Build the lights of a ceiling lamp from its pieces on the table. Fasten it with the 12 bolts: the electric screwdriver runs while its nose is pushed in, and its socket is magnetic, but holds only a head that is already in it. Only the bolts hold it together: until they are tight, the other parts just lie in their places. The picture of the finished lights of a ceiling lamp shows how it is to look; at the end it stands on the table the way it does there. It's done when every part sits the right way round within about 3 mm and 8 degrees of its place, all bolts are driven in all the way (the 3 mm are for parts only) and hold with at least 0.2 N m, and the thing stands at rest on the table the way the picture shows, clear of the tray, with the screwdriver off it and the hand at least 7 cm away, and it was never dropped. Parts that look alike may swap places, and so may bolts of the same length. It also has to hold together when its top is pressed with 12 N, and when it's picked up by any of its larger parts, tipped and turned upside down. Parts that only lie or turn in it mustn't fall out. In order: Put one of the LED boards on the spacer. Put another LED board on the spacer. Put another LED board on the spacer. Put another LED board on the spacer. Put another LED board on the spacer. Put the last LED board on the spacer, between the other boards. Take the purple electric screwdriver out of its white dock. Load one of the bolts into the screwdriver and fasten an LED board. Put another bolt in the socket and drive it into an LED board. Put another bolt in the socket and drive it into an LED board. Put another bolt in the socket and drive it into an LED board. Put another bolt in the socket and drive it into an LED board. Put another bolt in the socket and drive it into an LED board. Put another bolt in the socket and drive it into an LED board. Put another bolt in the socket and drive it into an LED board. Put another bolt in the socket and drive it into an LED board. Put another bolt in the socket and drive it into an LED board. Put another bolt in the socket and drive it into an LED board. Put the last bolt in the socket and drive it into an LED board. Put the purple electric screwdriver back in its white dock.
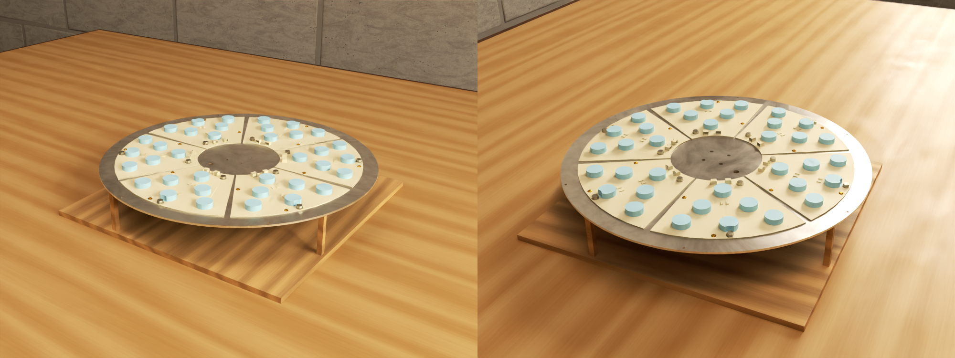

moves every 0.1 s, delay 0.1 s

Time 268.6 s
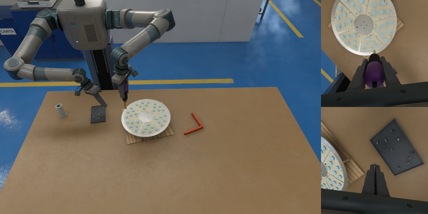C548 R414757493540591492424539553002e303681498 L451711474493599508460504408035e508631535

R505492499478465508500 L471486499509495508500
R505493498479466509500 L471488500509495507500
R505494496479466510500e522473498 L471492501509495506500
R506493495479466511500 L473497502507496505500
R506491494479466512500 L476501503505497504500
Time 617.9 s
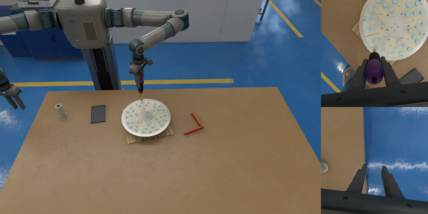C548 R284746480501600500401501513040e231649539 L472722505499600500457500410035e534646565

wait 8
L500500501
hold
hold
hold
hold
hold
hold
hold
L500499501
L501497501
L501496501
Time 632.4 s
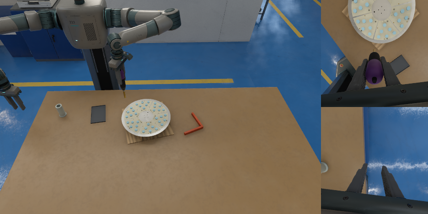C548 R284746480500600500401500513040e231649539 L443711502500600500465500406035e519634544

L434494491499490501500
L434495492499490501500e446484457
L434495493499489500500
L434494492500489501500e441487464
L434494493500489501500
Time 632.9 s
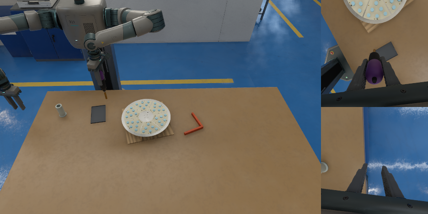C548 R284746480500600500401500513040e231649539 L413709498500600500480500402035e496627525

L434493492500489501500
L434492491499489500500e437491474
L433492492499489500500
L432492493499490501500e433493481
L432491493499490501500
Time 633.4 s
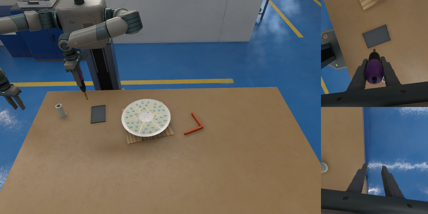C548 R284746480501600500401501513040e231649540 L383707494500600500497500400035e468622512

L433491492499491501500
L433491492499492501500e433500491
L434493492499493501500
L439496492499494501500e437505497
L447502493
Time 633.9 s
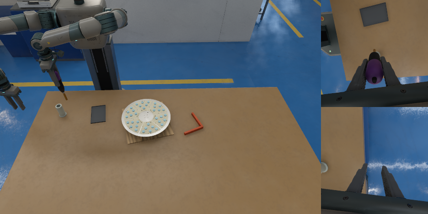C548 R284746480501600500401501513040e231649540 L353704491500600500510500400035e438621508

L463514494500498500500
L478524495e473519495
L491530497
L498529499499500501500
L501529501
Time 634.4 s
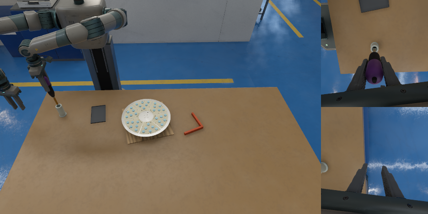C548 R284746480501600500401501513040e231649539 L339713488500600500512500401035e421627506

L502527501
L501519501
Le497506499
hold
hold
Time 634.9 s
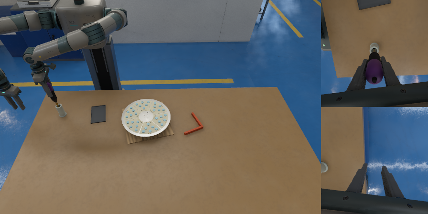C548 R284746480501600500401501513040e231649540 L339723488499600500512500401035e420633505

hold
hold
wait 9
L502505501
L502515501
L502523502
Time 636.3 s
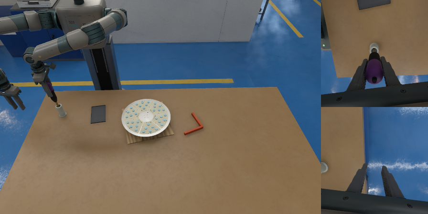C548 R284746480501600500401501513040e231649540 L339723488499600500512500401035e420633505

L502525502
L502521502e496514497
L502517502
L501512502
L500508502
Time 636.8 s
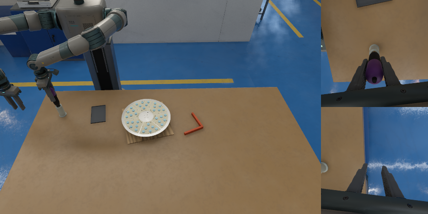C548 R284746480501600500401501513040e231649540 L340734489499600500512500401035e420639503

L499504501
L499502501
hold
hold
hold
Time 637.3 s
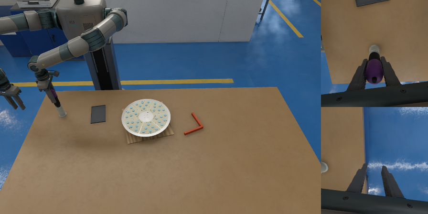C548 R284746480501600500401501513040e231649539 L340736489500600500512500401035e419640503

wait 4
L500502501500500501540
L500502501500500501540
L500502501500500501540
L501500501500500501519
L501499502
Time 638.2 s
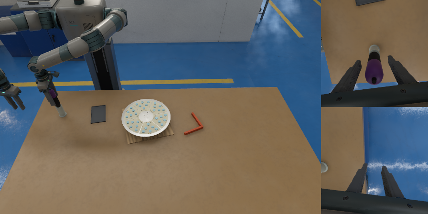C548 R284746480501600500401501513040e231649539 L339737488500600500512500401076e418641503

hold
L503499502
L511498503
L522498505e518494499
L536496507
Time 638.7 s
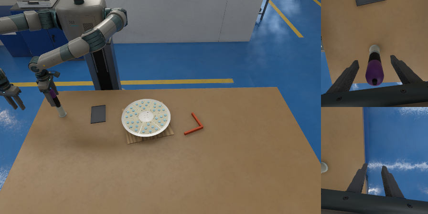C548 R284746480501600500401501513040e231649539 L340737489499600500512500401089e420641503

L547494508
L554489508
L553486508e548485504
L543485507
L532487505
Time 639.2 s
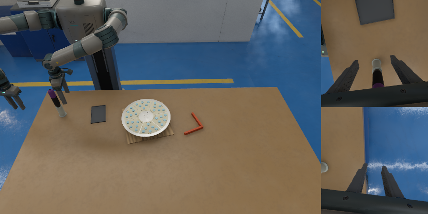C548 R284746480501600500401501513040e231649539 L359734491499600500512500401089e439635503

L521491504
L514494503
hold
hold
hold
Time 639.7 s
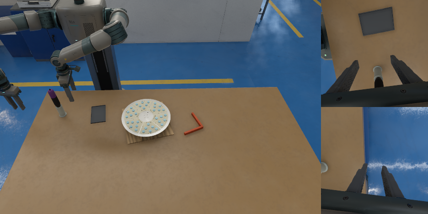C548 R284746480501600500401501513040e231649540 L369730492499600500512500401089e448632504

hold
hold
hold
hold
hold
